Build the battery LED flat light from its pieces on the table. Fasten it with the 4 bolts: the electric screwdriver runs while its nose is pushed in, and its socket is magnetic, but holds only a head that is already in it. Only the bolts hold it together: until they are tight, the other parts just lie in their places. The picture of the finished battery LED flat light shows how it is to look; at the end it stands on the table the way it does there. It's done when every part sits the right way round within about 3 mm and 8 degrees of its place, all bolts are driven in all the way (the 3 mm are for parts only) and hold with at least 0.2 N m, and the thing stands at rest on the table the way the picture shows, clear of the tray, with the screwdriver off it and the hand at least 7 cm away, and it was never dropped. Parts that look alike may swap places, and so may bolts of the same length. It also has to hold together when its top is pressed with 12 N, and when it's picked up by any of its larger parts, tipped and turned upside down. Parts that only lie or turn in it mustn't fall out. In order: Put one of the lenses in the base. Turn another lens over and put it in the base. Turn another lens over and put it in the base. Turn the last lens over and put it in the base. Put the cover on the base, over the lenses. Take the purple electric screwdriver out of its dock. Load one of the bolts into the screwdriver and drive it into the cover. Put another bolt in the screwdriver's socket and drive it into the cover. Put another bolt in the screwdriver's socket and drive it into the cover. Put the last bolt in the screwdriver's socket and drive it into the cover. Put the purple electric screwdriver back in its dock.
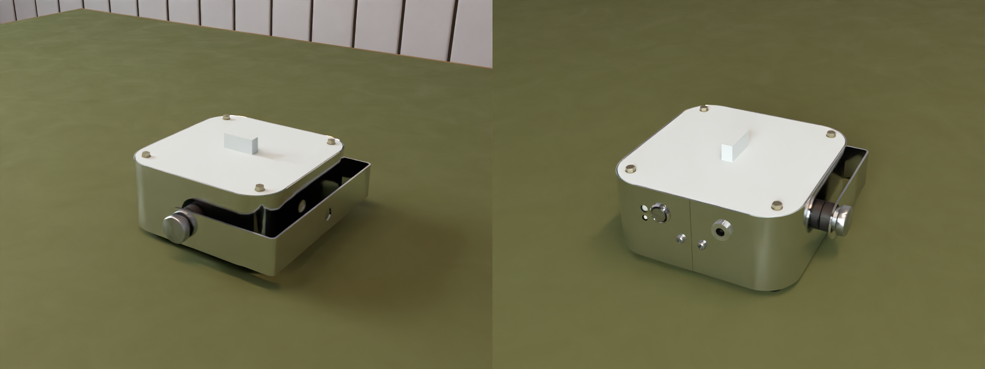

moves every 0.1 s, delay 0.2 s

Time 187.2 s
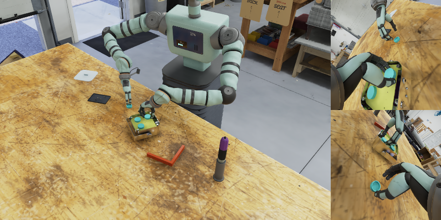C538 R449747591501600502512502401044t513511605i520567605m505568606e417687680 L476742551499600501593501463026t513482605i520443605m505443606e571700536

L502500499500494500500
L502500500500493500500
L501500500500492500500
L501500500500492500500
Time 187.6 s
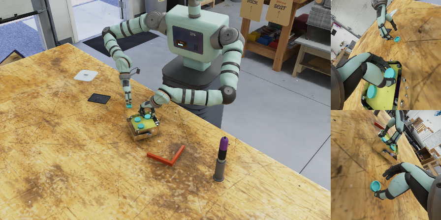C538 R449747591501600502512502401044t513511605i520567605m505568606e417687680 L476742550499600501594501467026t513481605i520443605m505443606e571700536

hold
L501499501500501500500
L501499501500505500500
L501500501500506500500
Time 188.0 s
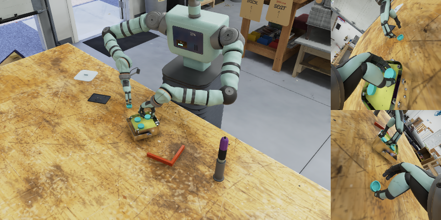C538 R449747591501600502512502401044t513511605i520567605m505568606e417687680 L476742550499600501597501474026t512481605i521443605m505443606e572701536

L501500501500504501500
Lm501505498
hold
hold
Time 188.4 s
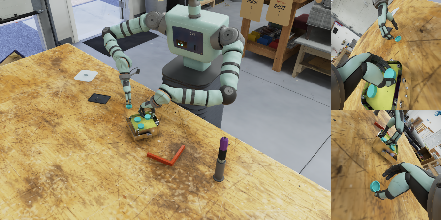C538 R449747591501600502512502401044t513511605i520567605m505568606e417687680 L476742550499600501595501468026t513482605i520443605m505443606e572700536

hold
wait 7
L501498501
L501496502
L501495502
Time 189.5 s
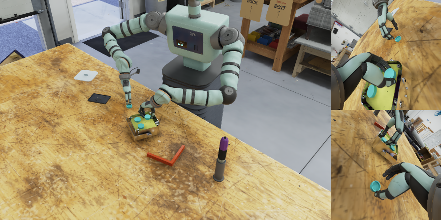C538 R449747591501600502512502401044t513511605i520567605m505568606e417687680 L476742550499600501595501468026t513482605i520443605m506443605e572700536

L501495501
L501496500
hold
hold
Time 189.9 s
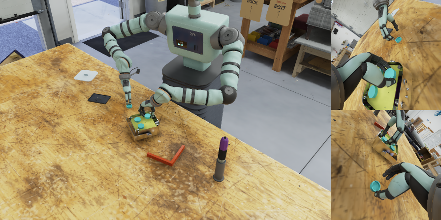C538 R449747591501600502512502401044t513511605i520567605m505568606e417687680 L476741551499600501595502468026t513482605i521443605m506443605e572700536

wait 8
L501498500500501499500i498506498
L501498500500503499500
L501498500499506500500
L501499500499509500500
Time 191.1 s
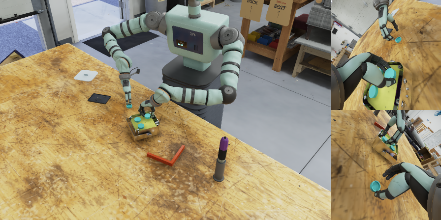C538 R449747591501600502512502401044t513511605i520567605m505568606e417687680 L476741550500600502594501467026t513482605i520443605m506443605e571699536

L501500499500509499500
L501502500500506499500
L501503500
hold
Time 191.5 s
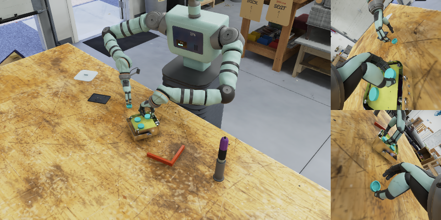C538 R449747591501600502512502401044t513511605i520567605m505568606e417687680 L476741550501600501590500456026t513482605i519443605m506443605e569698536

L501500501
L501500501500497500500
L501499500500493501500i500505499
L501499500500491501500
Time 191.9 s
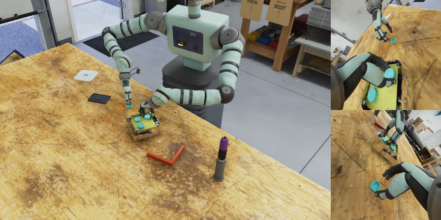C538 R449747591501600502512502401044t513511605i520567605m505568606e417687680 L476742550501600501590500455026t513482605i519443605m506443605e569699536

L502499501500491500500
L502499501500491500500
L501499501500490500500t502489498
L501499501500490500500
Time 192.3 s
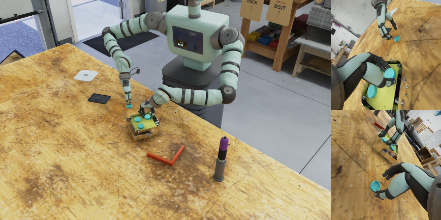C538 R449747591501600502512502401044t513511605i520567605m505568606e417687680 L476742550500600501595500467026t512482605i520443605m506443605e571699536

L501498500500492500500
L501498501500499500500
L501498501500505501500
L501498501500508501500
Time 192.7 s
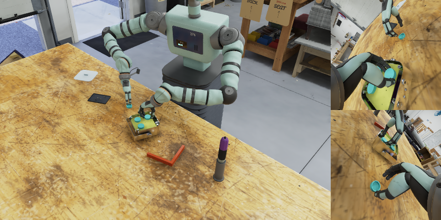C538 R449747591501600502512502401044t513511605i520567605m505568606e417687680 L476742550501600501598500479026t512482605i520443605m506443605e572700536

L501499501500509500500
L501499501500509500500
L502499501500508500500
L502499500500508500500
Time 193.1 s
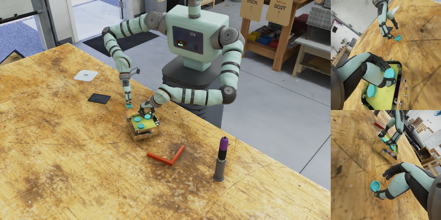C538 R449747591501600502512502401044t513511605i520567605m505568606e417687680 L476742550500600501595500467026t513482605i520443605m506443605e571699536

L501498500500508500500
L502498500500502500500
L502498500500495500500
L502498500499492500500t500489497
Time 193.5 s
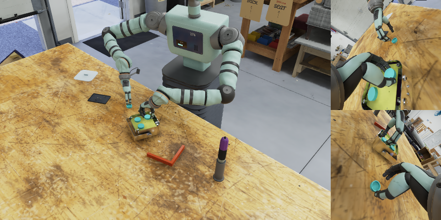C538 R449747591501600502512502401044t513511605i520567605m505568606e417687680 L476742550500600501590500457026t514482605i520443605m506443605e570699536

L502498500500492500500
L501499500500492500500
L501499500500492500500t499489498
L501498501500492500500
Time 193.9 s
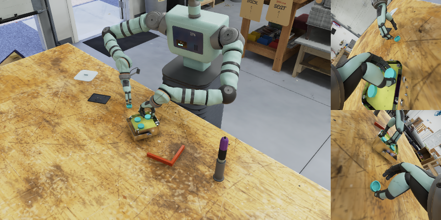C538 R449747591501600502512502401044t513511605i520567605m505568606e417687680 L476742550500600501595500468026t514481604i520443605m506443605e571699536

L501499501500493500500
L501499501500498500500
L501499501500503500500t501489498
L501499501500505500500
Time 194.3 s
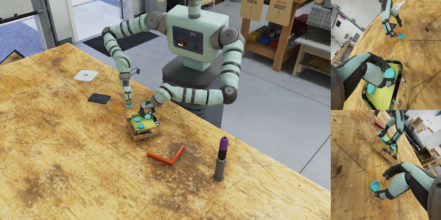C538 R449747591501600502512502401044t513511605i520567605m505568606e417687680 L476742550501600501598500478026t513482604i520443605m506443605e572699536

L501499501500505501500
L501499501500505501500
L501499500500505500500
hold
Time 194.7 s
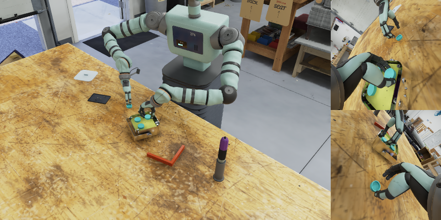C538 R449747591501600502512502401044t513511605i520567605m505568606e417687680 L476742550500600501596500471026t513482605i520443605m506443605e572699536

L501499500500501500500
hold
L501499501
hold
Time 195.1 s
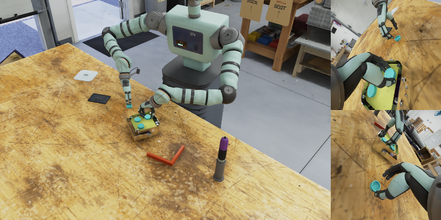C538 R449747591501600502512502401044t513511605i520567605m505568606e417687680 L476742550500600501595500468026t513482605i520443605m506443605e571699536

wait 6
Lt500493499i499504499m500503499
Lt500498500i500501500m500501500
Lt500501500i500499500m500499500
Lt500501500i500498500m500498500
Lt500502500i500498500m500498500
Lt500503500i500497500m500497500
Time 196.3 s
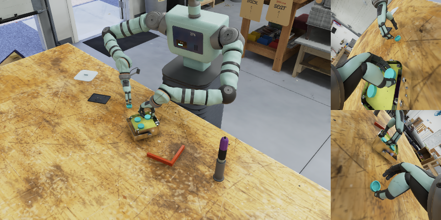C538 R449747591501600502512502401044t513511605i520567605m505568606e417687680 L476742550500600501595500468029t513483605i520442605m506442606e571699536

Lt500506500i500494500m500494500
hold
Lt500505500
hold
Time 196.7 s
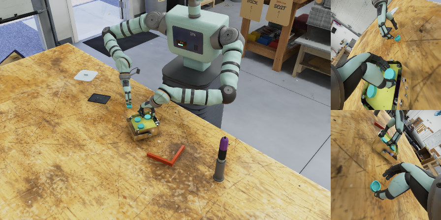C538 R449747591501600502512502401044t513511605i520567605m505568606e417687680 L476742550500600501595500468036t513486605i520437605m506437606e571699536

L501498500
L502496500
L502492500t500499500
L501485501t500498500
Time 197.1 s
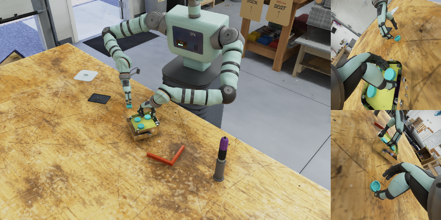C538 R449747591501600502512502401044t513511605i520567605m505568606e417687680 L476742550500600501595500468042t513489605i520435605m506435606e571699536

L501481501t500497500
L501480501
L501480500
L501486500
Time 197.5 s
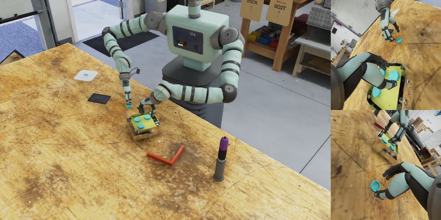C538 R449747591501600502512502401044t513511605i520567605m505568606e417687680 L476736550500600501595500468040t513487605i520435605m506435606e571696534

L501492500
L501495501
hold
hold
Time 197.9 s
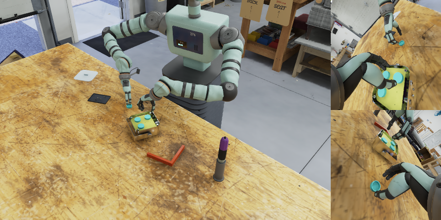C538 R449747591501600502512502401044t513511605i520567605m505568606e417687680 L476731550500600501595500468039t513487605i520435605m506435606e571693532

L501499500
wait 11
L501501501
L501504501
L501510501499500500500
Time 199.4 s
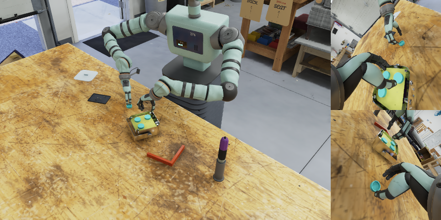C538 R449747591501600502512502401044t513511605i520567605m505568606e417687680 L476731550500600501595500468039t513487605i520435605m506435606e571693532

L501515501
L501516500
L501515500500500501500
L501511501
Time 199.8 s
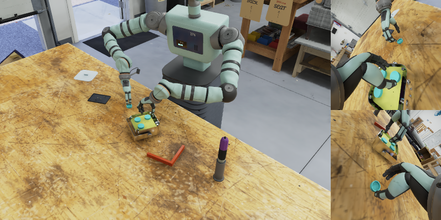C538 R449747591501600502512502401044t513511605i520567605m505568606e417687680 L476737550501600500595499467039t513487605i520435605m506435606e571695534

L501507501
L501504501
L501501501
hold
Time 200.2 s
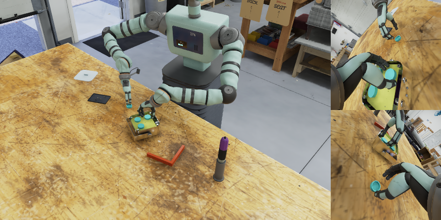C538 R449747591501600502512502401044t513511605i520567605m505568606e417687680 L476742550500600500595500467039t513487605i520435605m506435606e571699535

L501499501t500498500i500502500m500502500
Lt500495500i500505500m500506500
hold
Lt500495500i500505500m500506500
Lt500495500i500505500m500506500
Lt500495500i500505500m500506500
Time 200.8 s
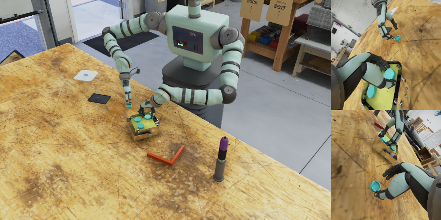C538 R449747591501600502512502401044t513511605i520567605m505568606e417687680 L476742550500600500595500467033t513484605i520439605m506439606e571699536

Lt500500499i500505500m500501500
Lt500497499i500501500m500502499
Lt501492498i499502499m499504498
Lt501487498i499503499m499506498
Lt501486498i499505499m499507498
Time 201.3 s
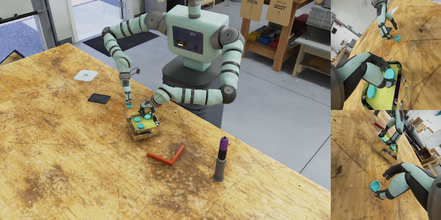C538 R449747591501600502512502401044t513511605i520567605m505568606e417687680 L476742550500600500595500467028t512484604i521444606m506443606e571699536

hold
Lt501488498
hold
L501497500
L501495500
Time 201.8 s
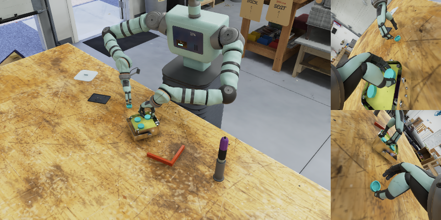C538 R449747591501600502512502401044t513511605i520567605m505568606e417687680 L476742550500600500595500467026t513482605i520444606m505443606e571699536

L501494500t500488497
L501495501
L501496501
hold
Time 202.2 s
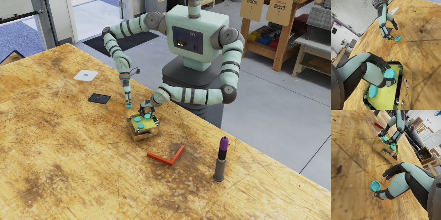C538 R449747591501600502512502401044t513511605i520567605m505568606e417687680 L476741550500600500595500467026t513482605i520444606m505443606e571698535

hold
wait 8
L501499500499502500500i499505498m501507497
L502500500499506501500t500489498
L502501500500507502500
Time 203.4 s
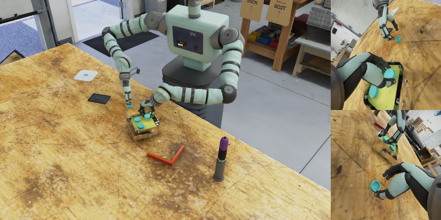C538 R449747591501600502512502401044t513511605i520567605m505568606e417687680 L476740550500600500595500467026t512482604i520444606m505443606e571698535

L501501500500506501500t500488498
L501501500500504501500m499506498
L501501500
hold
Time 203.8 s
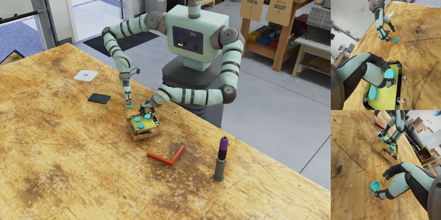C538 R449747591501600502512502401044t513511605i520567605m505568606e417687680 L476741550498600500591501459026t512482605i520444605m506443605e571698535

L501500501
L501499500500498500500
L501499500500494500500
L501499501500491500500
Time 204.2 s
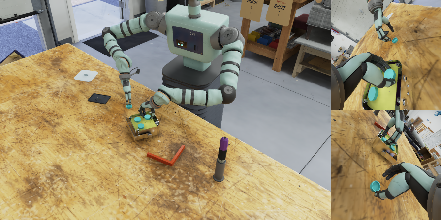C538 R449747591501600502512502401044t513511605i520567605m505568606e417687680 L476742550498600500591502458026t512482605i520444605m505443605e571699536

L501499501500490500500
L502499501500491500500
L502499501500491500500
L501499501500496500500
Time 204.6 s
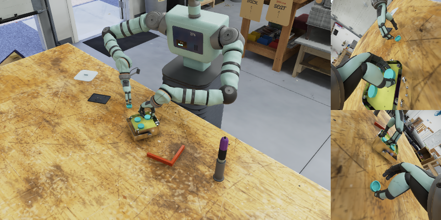C538 R449747591501600502512502401044t513511605i520567605m505568606e417687680 L476742550498600499595502469026t511482605i520444605m505443605e572699536

L501499501500503500500
L501499501500508500500
L501499501500509500500
L501499501500508501500
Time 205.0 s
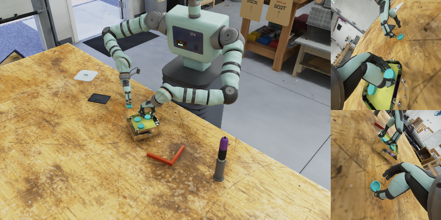C538 R449747591501600502512502401044t513511605i520567605m505568606e417687680 L476742550498600499596502474026t511482605i520444605m505443605e573699536

L501499501500508501500
L501500500500504500500
L501500499500497500500
L501500499500493500500
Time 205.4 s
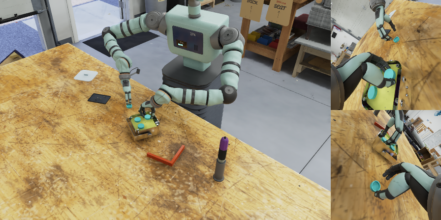C538 R449747591501600502512502401044t513511605i520567605m505568606e417687680 L476742551497600500592502461026t512482605i520444605m505443605e572699535

L501500499500492500500
L501500500500492500500
L501500500500493500500
L501500501
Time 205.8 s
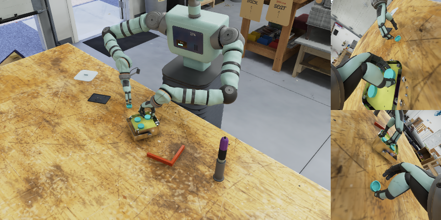C538 R449747591501600502512502401044t513511605i520567605m505568606e417687680 L476742550498600499595502468026t512482605i520444605m505443605e572699535

L501500501500501500500t502488497
L501500501500505500500
L501500501500506500500
hold
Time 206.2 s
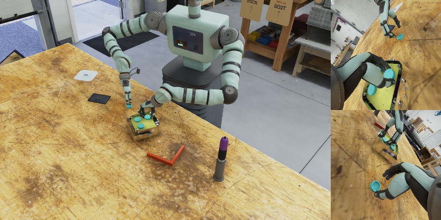C538 R449747591501600502512502401044t513511605i520567605m505568606e417687680 L476742550498600499596502473026t511482605i520444605m505443605e572699535

L501500501500501501500t501488498
hold
hold
L501500501
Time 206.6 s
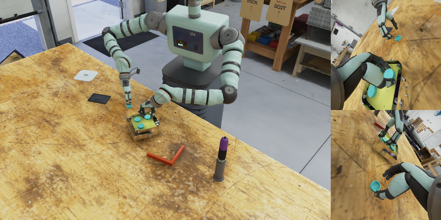C538 R449747591501600502512502401044t513511605i520567605m505568606e417687680 L476742550498600499595502468026t512482604i520444605m505443605e572699535

hold
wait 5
Lt501491499i499503500m500505499
Lt500498500i500501500m500501500
Lt500501500i500499500m500499500
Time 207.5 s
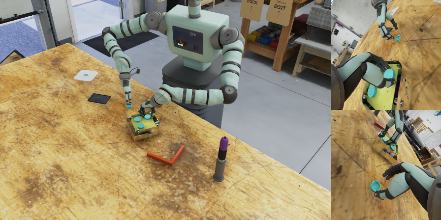C538 R449747591501600502512502401044t513511605i520567605m505568606e417687680 L476742550498600499595502467026t512482604i520444605m505443605e572699535

Lt500502500m500499500
Lt500502500i500498500m500498500
Lt500503500i500497500m500498500
Lt500506500i500493500m500493499
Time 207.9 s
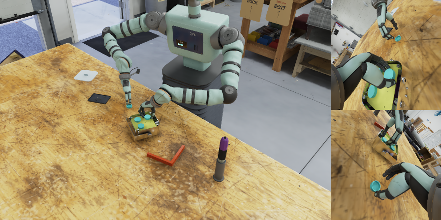C538 R449747591501600502512502401044t513511605i520567605m505568606e417687680 L476742550498600499595502467029t512483604i520443605m505441606e572699535

Lt501507500
Lm500496500
Lt502505500
hold
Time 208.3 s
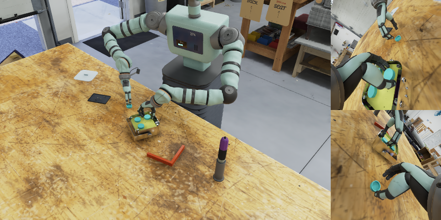C538 R449747591501600502512502401044t513511605i520567605m505568606e417687680 L476742550498600499595502467038t512486604i520436605m505435605e572699535

L502497500500500500500
L502492500
L501486500t500498500
L501482501t499497500
